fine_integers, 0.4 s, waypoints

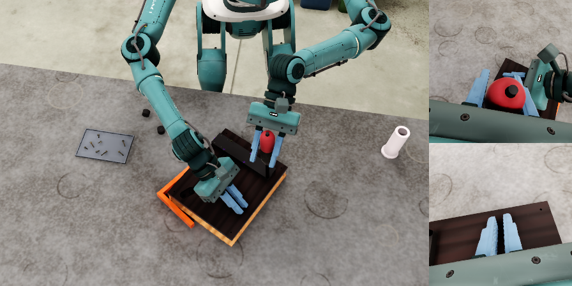R 707 -127 826, 50 56 -66, 75 -66 0, 11. L 664 -77 978, 69 -30 -66, -45 -89 -6, 34. Base. Camera 1154 -239 1830, -54 6 -84, 10 100 0
70725,-12688,82644,-23577,-10709,-10706,1099,66424,-7695,97767,26633,-6702,12201,3432,0,0,0

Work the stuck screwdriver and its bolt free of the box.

70697,-12883,81917,-23649,-10750,-10568,1100,66200,-9197,97420,26395,-6566,12104,1034,2,1,0
